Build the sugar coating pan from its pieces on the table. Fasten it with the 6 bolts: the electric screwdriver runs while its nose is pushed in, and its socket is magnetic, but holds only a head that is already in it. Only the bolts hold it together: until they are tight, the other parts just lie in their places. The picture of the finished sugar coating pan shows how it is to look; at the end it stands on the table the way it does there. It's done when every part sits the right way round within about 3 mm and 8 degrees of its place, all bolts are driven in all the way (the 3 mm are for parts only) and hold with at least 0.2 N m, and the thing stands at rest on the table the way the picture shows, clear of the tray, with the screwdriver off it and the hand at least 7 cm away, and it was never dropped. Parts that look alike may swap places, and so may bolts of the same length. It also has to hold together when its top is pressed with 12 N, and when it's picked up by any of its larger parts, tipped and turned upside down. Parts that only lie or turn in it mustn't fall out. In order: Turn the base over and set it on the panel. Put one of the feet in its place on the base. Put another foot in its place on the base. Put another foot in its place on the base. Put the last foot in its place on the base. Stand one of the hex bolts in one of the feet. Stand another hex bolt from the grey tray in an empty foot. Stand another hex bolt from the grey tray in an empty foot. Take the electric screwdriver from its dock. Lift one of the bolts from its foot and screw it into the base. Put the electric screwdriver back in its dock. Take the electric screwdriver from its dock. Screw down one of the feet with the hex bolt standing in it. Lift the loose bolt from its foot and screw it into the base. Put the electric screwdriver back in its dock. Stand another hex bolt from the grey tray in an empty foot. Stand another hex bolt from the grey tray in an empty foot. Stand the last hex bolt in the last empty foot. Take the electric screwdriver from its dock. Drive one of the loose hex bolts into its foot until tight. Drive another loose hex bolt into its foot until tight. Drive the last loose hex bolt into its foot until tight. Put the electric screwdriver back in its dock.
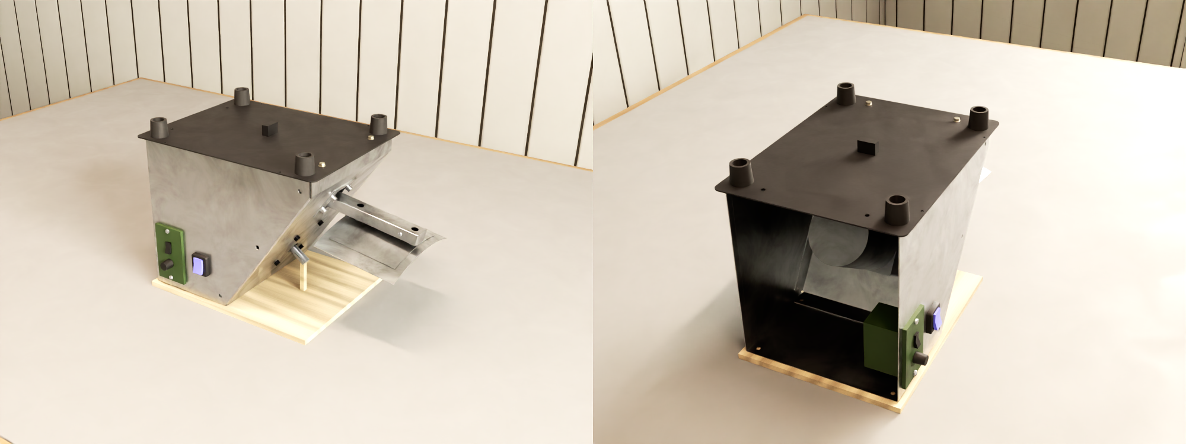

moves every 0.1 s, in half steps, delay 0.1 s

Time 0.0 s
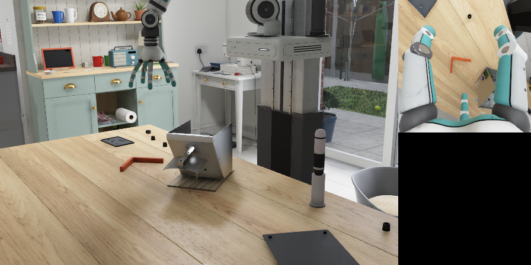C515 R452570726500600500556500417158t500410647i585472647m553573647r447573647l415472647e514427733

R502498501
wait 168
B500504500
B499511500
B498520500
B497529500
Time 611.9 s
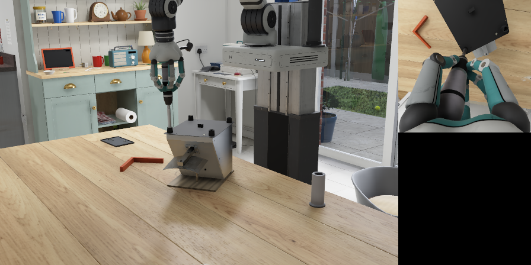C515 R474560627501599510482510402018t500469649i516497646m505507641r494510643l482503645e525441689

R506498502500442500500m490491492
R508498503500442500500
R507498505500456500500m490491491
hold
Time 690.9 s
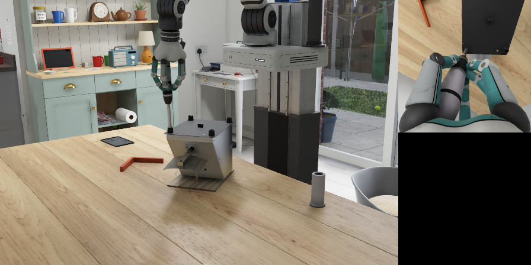C515 R475559626494599511527512405017t500468649i515497645m506505640r495509641l483503645e527440689

hold
R501498503
Ri486500493m491490491l526481487
hold
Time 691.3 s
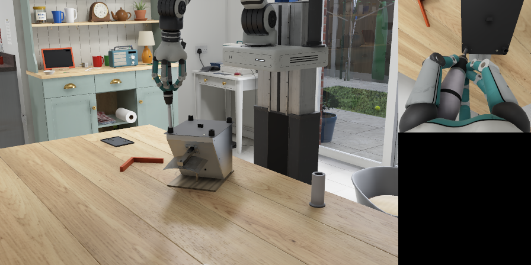C515 R476559626494599511527512405017t500468649i515497645m506505640r495509641l483503645e528440689

Ri488499494m491494494l525480488
hold
hold
Rm490494493
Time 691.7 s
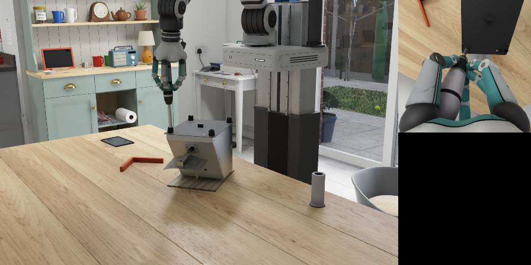C515 R476559626494599511527512405017t500468649i515497645m506505640r495509641l483503645e528440689

Ri486501493m491490491l526481487
hold
R502496504i487499494m491494494l525480488
R499486504
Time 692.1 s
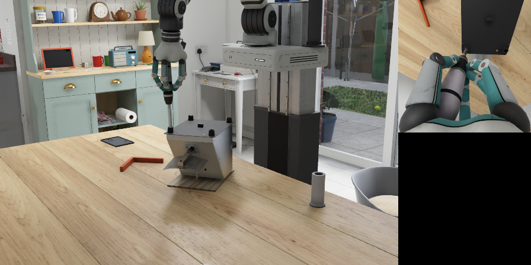C515 R476559626494599511527512405017t500468649i515497645m506505640r495509641l483503645e527440689

R499476504m490494493
R501470503
R502474501i486501492m491490491l526481487
R499484494
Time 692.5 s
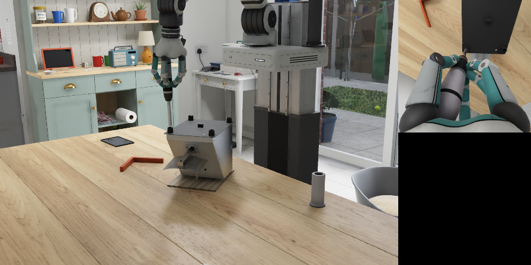C515 R475556626494599511527512405017t500468649i515497646m506505640r495509641l483503645e528439691

R497492491i487499493m491494493l525480488
R496496485
R494498484
R495496489i487500492m491490491l526481487
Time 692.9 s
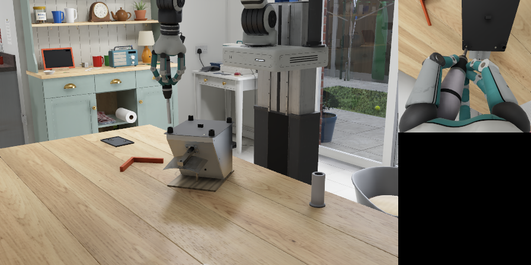C515 R475554624494599511527512405017t500468649i515497645m505505640r495509641l483503645e528439690

R498494496
R498494499i488499494m491494494l525480488
hold
hold
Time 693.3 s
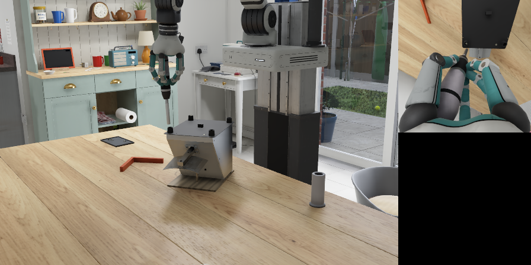C515 R474554621494599511527512405017t500468649i515497645m506505640r495509641l483503645e527441688

R501496503m490494493
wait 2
Rm489494493
hold
Ri486501493m491490491l526481487
hold
Ri487499494m491494494l525480488
hold
